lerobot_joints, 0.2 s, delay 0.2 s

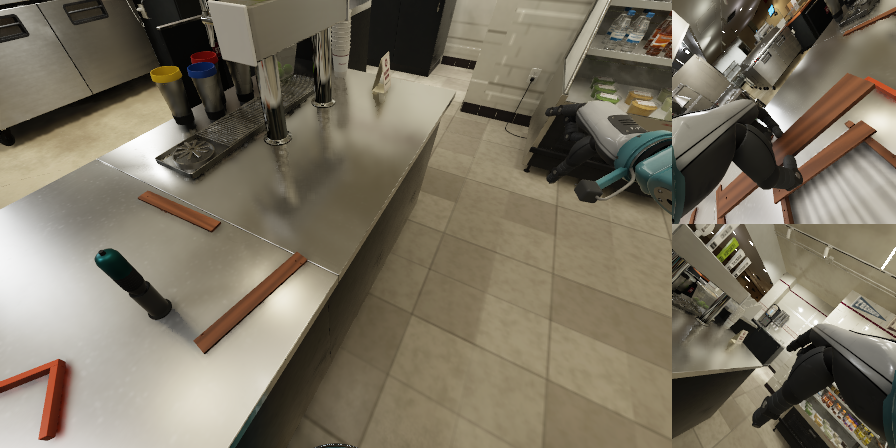R joints 26 62 -9 117 26 -45 41, 587 -380 316, 64 0 -77, 77 0 64, 72, tips 15 -12 123, 15 105 124, 6 44 75. L joints -53 5 91 115 85 -63 -28, 24 624 180, 14 11 -98, -78 -60 -17, 20, tips 16 -22 107, 17 -70 108, 6 -45 63. Torso joints 299. Base. Head 0 48. Camera 150 0 593, 67 0 -74, 0 -100 0
{"right_j1.pos": 26.1, "right_j2.pos": 61.7, "right_j3.pos": -9.4, "right_j4.pos": 117.0, "right_j5.pos": 26.1, "right_j6.pos": -45.2, "right_j7.pos": 41.4, "right_grip.pos": 75, "right_thumb_x.pos": 15.1, "right_thumb_y.pos": -12.4, "right_thumb_z.pos": 122.9, "right_index_x.pos": 14.9, "right_index_y.pos": 105.4, "right_index_z.pos": 123.7, "right_middle_x.pos": 5.9, "right_middle_y.pos": 43.7, "right_middle_z.pos": 74.5, "left_j1.pos": -52.9, "left_j2.pos": 5.3, "left_j3.pos": 91.1, "left_j4.pos": 115.1, "left_j5.pos": 84.8, "left_j6.pos": -62.7, "left_j7.pos": -27.8, "left_grip.pos": 21, "left_thumb_x.pos": 16.2, "left_thumb_y.pos": -22.2, "left_thumb_z.pos": 107.0, "left_index_x.pos": 16.9, "left_index_y.pos": -69.7, "left_index_z.pos": 107.9, "left_middle_x.pos": 6.0, "left_middle_y.pos": -45.3, "left_middle_z.pos": 62.6, "t1.pos": 299.4, "forward.pos": 0.0, "left.pos": 0.0, "turn_left.pos": 0.0, "pan.pos": -0.1, "tilt.pos": 48.1}

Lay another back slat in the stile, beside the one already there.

{"right_j1.pos": 25.9, "right_j2.pos": 61.5, "right_j3.pos": -9.5, "right_j4.pos": 116.9, "right_j5.pos": 25.9, "right_j6.pos": -45.1, "right_j7.pos": 41.4, "right_grip.pos": 75, "right_thumb_x.pos": 15.2, "right_thumb_y.pos": -12.0, "right_thumb_z.pos": 123.5, "right_index_x.pos": 14.8, "right_index_y.pos": 105.5, "right_index_z.pos": 124.1, "right_middle_x.pos": 5.9, "right_middle_y.pos": 43.7, "right_middle_z.pos": 74.4, "left_j1.pos": -45.1, "left_j2.pos": 3.4, "left_j3.pos": 87.5, "left_j4.pos": 110.7, "left_j5.pos": 79.6, "left_j6.pos": -62.2, "left_j7.pos": -34.7, "left_grip.pos": 6, "left_thumb_x.pos": 16.7, "left_thumb_y.pos": -31.3, "left_thumb_z.pos": 104.0, "left_index_x.pos": 19.1, "left_index_y.pos": -59.5, "left_index_z.pos": 103.9, "left_middle_x.pos": 6.0, "left_middle_y.pos": -45.1, "left_middle_z.pos": 63.2, "t1.pos": 300.7, "forward.pos": -0.1, "left.pos": 0.0, "turn_left.pos": 0.0, "pan.pos": -0.1, "tilt.pos": 48.0}
